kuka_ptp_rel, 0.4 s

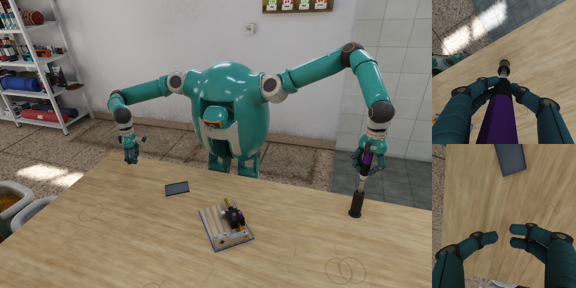R joints 40 76 -27 121 83 -97 29, 370 -331 161, 0 0 -100, 94 34 0, 17, tips 0 -18 130, 12 16 130, -12 16 130. L joints 53 125 -72 96 120 -67 -138, 254 632 225, -2 -2 -100, 51 86 -2, 16, tips 0 16 145, 12 -15 146, -12 -19 146. Torso joints 477. Base. Camera 1220 502 906, -77 -37 -53, -38 92 -9

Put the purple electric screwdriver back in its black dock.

L: PTP_REL {A1 -1.66, A2 -2.50, A3 -3.01, A4 0.45, A5 -0.91, A6 5.43, A7 0.35}
L: GRIP(1.2)
